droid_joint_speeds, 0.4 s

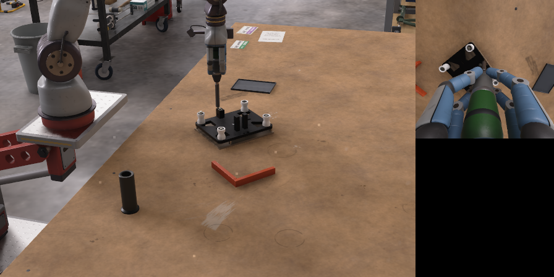R joints -32 20 116 1 45 -71, 694 257 190, 0 1 -100, -23 97 1, 5, tips 21 -11 145, 18 10 145, -18 4 145, -18 -7 146. Torso joints 375. Base. Camera 1272 -1524 928, -29 84 -46, 95 31 -4

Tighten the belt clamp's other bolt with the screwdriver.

[0.00, 0.00, 0.00, 0.00, -0.01, 0.00, 1.00, 0.000, 0.000, 0.000, 0.000, 0.000, 0.000, 0.000, 0.000, 0.000, 0.000, 0.000, 0.000, 0.000, 0.000, 0.000, 0.000]
